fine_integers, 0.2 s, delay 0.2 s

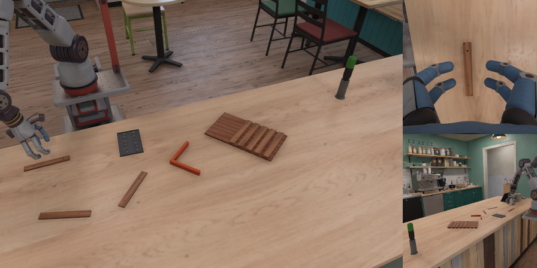R 712 -181 85, 2 31 -95, 100 -3 1, 54, tips 18 -35 135, 18 35 135, -18 35 136, -18 -35 136. Base. Camera 1758 40 928, -70 28 -66, 38 93 0
71156,-18082,8471,-20868,-20264,-3368,5433,1840,-3485,13492,1842,3548,13543,-1842,3536,13557,-1842,-3540,13579,0,0,0

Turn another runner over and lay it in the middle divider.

71040,-18745,8014,-20685,-20055,-3666,4297,1840,-2885,13092,1842,2962,13059,-1842,2957,13074,-1842,-2940,13079,0,0,0
